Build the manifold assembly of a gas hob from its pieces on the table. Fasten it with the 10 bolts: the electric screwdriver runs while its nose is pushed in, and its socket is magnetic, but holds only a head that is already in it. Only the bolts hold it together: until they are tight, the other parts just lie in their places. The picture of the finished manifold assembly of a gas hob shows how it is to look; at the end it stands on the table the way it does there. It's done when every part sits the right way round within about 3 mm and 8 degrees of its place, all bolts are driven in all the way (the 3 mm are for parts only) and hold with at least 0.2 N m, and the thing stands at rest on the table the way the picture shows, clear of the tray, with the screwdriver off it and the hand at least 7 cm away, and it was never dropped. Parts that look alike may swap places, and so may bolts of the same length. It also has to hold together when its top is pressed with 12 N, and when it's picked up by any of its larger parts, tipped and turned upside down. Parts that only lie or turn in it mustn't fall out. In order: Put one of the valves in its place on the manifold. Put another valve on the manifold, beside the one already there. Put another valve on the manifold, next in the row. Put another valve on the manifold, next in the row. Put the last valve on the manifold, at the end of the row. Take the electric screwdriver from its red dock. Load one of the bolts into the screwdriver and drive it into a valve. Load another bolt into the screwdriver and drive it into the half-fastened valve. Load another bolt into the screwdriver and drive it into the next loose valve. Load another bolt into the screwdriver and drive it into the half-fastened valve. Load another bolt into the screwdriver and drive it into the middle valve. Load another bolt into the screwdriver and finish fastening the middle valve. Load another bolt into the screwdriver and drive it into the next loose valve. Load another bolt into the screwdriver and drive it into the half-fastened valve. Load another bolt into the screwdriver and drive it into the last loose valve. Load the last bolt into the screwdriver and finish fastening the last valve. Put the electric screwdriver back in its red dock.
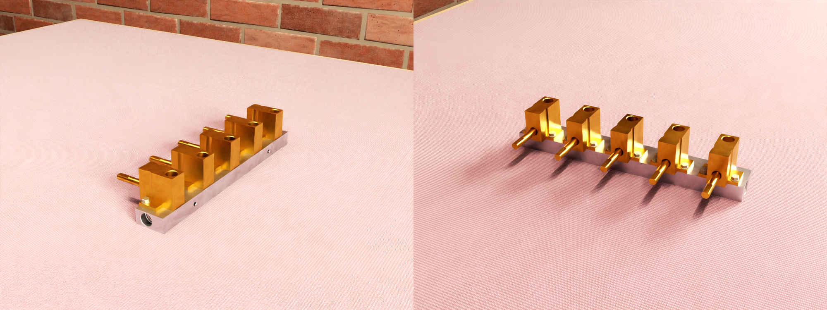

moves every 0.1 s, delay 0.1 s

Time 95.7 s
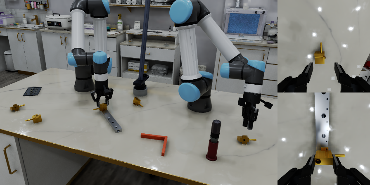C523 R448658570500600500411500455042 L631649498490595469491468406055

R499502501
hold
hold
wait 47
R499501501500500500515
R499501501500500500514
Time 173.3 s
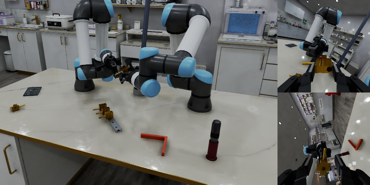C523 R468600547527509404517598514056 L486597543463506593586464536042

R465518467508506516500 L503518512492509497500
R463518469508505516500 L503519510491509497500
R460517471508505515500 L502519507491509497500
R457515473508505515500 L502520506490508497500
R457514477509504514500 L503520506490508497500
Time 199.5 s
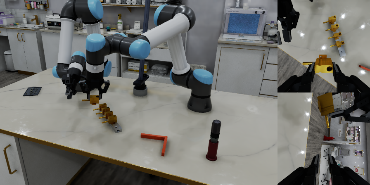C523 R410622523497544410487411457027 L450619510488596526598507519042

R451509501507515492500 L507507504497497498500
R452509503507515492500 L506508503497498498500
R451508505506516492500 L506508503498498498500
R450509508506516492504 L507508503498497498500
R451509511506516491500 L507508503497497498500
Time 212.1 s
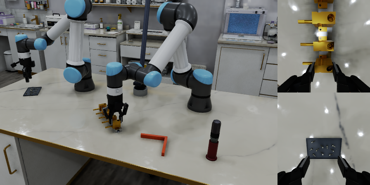C523 R309647646500600500482500598071 L472659522500600501590500545057

hold
hold
L500495500
L500490500
L501481498
L503474496500499500500
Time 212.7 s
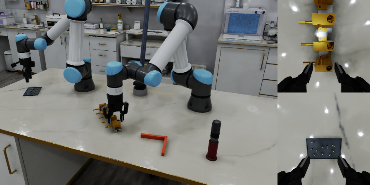C523 R309647646500600500482500598071 L472656522500600501590500544056

L507470490500496500500
L512470482500494500505
L519474473500491500500
L525481467500488499496
L530485464500486499500
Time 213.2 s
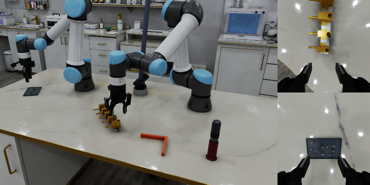C523 R309647646500600500482500598071 L479641512499600500584501554061

L533486463500486500500
L534486466500486500500
L534487470501486499500
L535486471500486499500
L536487472500486499504
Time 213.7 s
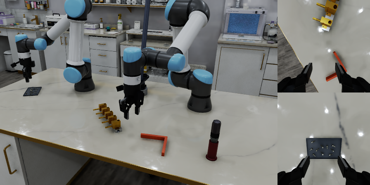C523 R309647646500600500482500598071 L497633494499600501566500575059

L539486472500485499500
L542484473500485499500
L543485475500485499500
L543486477500485499500
L543486479500485500500
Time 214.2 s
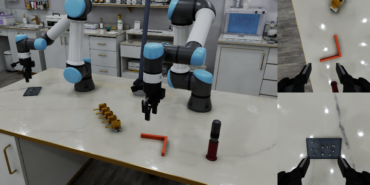C523 R309647646500600500482500598071 L519625479499600501543500590063

L543485481500485500503
L544485484500485499500
L545486487500486499500
L547487488500485499500
L549487488500485499500
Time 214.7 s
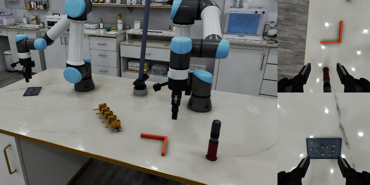C523 R309647646500600500482500598071 L544617470499600501515500599066

L547487491500485499500
L546485493500484499504
L546486496500485499500
L545488499500486499500
L539495500500487499500
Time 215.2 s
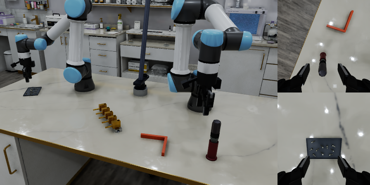C523 R309647646500600500482500598071 L570610466499600500486500599070

L529505501501490499500
L518513501501494499500
L509518500500497499500
L503516500
L500512500
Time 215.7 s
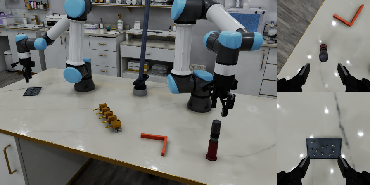C523 R309647646500600500482500598071 L581615466500600501473499596070

L499506499
L500503500500500500500
hold
hold
hold
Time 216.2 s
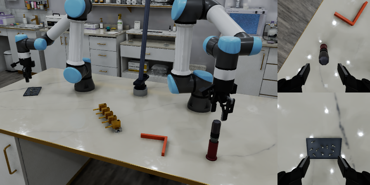C523 R309647646500600500482500598071 L581617466500600500473499596070

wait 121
R500500500500498500500 L499503500
R500499499499495501490 L499508500500499500496
R500499499499492501500 L499514500
R500499499499489501489 L499519500500500500491
R500499499499487502500 L499523501
R499499498498485502490 L500524502
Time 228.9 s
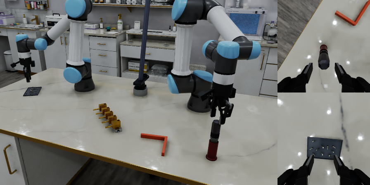C523 R309647645499600498468501595050 L581624466500600501472499596056

R499499498498485502500 L501521501
R500499498499485503491 L501517500
R500499498499484503500 L500512499
R500500498499485502490 L500506499
R499503497499486502500 L500503500
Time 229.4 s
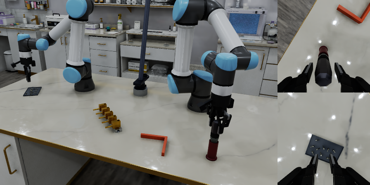C523 R308646644495600495442501581022 L581633466500600501472499596056

R499508497499488502500
R498516498499492502500
R497521498499495501500
R498523498
R499522498
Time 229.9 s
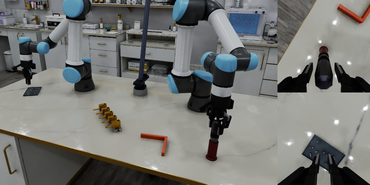C523 R307654643494599492429501570020 L581634466500600500472499596056

R500517498500500501500
R500510498
R500505499
hold
hold
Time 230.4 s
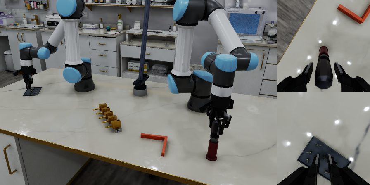C523 R307661642493599492429501570020 L581634466500600500472499596056

L500500500500499500460
L500500500500499500460
L500500500500500500460
L500501500500500500466
hold
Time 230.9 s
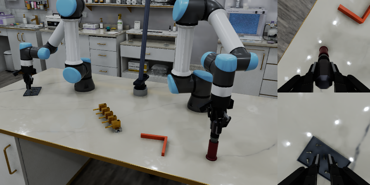C523 R307660642493599492429500570020 L581634466500600500472500596033

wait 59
L500500500
L500499500
R500501501500500500497 L500494500
R500502501 L499487499
R500503500500500500497 L499479499
R500503499 L500470499
R500504499500499500497 L500463500
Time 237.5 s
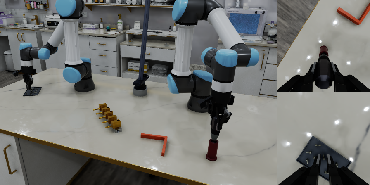C523 R307661642493599492429500570014 L581625466500600500472500596033

R500504500 L501459499
R500504500500499500497 L501459499
R500503500 L500463500
R500502500 L500470500
R500501500 L501479500
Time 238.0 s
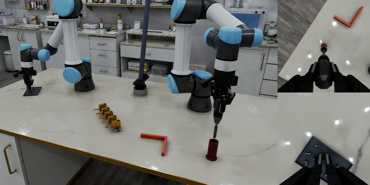C523 R307663642493599492428500569008 L581606466500600500472500596033

R500501500 L501488500
L500494500
hold
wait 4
R500501500
R499502501
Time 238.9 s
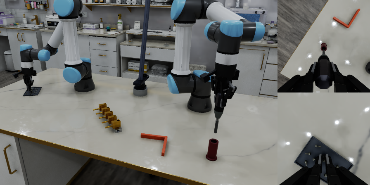C523 R307664642493599492428500569008 L581603466500600500472500596033

R499503501
R499504500
R499504500
R499503500
R500502499
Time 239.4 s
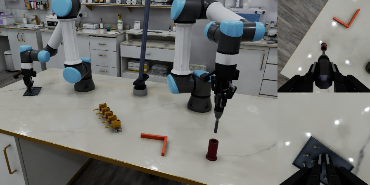C523 R307665642493599492428500569008 L581603466500600500472500596033

R501502499
R500502499
R500502500
hold
hold
R500501500501500500495
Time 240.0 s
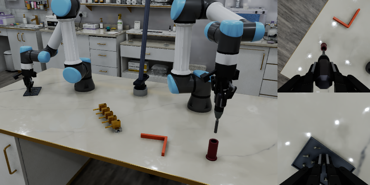C523 R307666642493599492428500569008 L581603466500600500472500596033

hold
R500501500500500500500
hold
hold
R500501500
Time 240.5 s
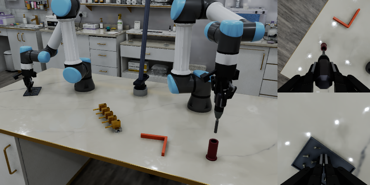C523 R307666642493599493428500569003 L581603466500600500472500596033

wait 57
R500500500 L498498499
R501497500 L493497498500499500500
R500491501 L484496497500498500500
R500482502 L474495496500496500500
R500474501 L465495495500494500500
R501469499 L458496495500493500500
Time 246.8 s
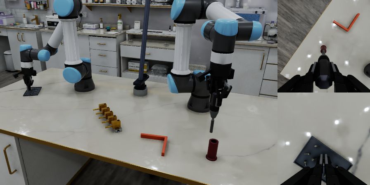C523 R307661643492599493428500569003 L572601464500600500467500594033

R502468494498501498500 L452497497500493501500
R505472486497501497500 L449495500500493501500
R509481477495502495500 L450494503500493501500
R514490467493504493500 L451495504500493501500
R517497462492504492500 L452496505500493501500
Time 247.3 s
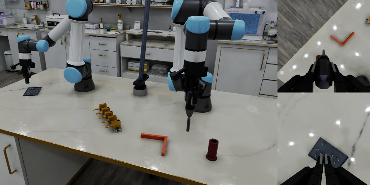C523 R310647635497599487430507571003 L546599464500600501455500589033

R521502460492504491500 L452497507500493500500
R523503459492505490500 L451497509500493500500
R524503461492506489500 L451498510500493501500
R526501463492506488500 L452498512500494501500
R530499464493505488500 L452498515500494501500
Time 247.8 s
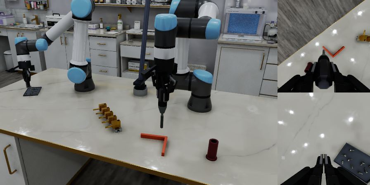C523 R322648614512596474440528575003 L519598469501600501443500582033

R533498464494505487500 L452497519500493501500
R533496465495506486500 L454495520500494501500
R533495466496506486500 L454495522500494501500
R535495467496506485500 L454497524500494500500
R536495468497506485500 L455498526500494500500
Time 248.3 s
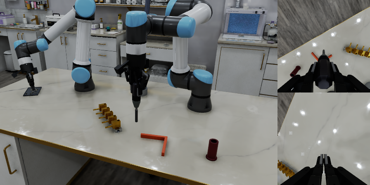C523 R340645595531588464458546578003 L493597480500600500433500575033

R536494470498506484500 L455499528500494501500
R536495472499506484500 L458499529500494501500
R537497475500506484500 L459498529500494501500
R538500477501506483500 L461498531500494501500
R538502479502506483500 L462497534500494500500
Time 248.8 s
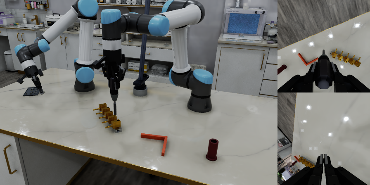C523 R360643579550577459481555581003 L470596495500600500425500566033

R537504481503505483500 L464497536500494500500
R536505482503505484500 L466499537501494501500
R536506483504505484500 L467501537501494501500
R537505486505505484500 L468501538500494500500
R537504488506505484500 L468499540500495500500
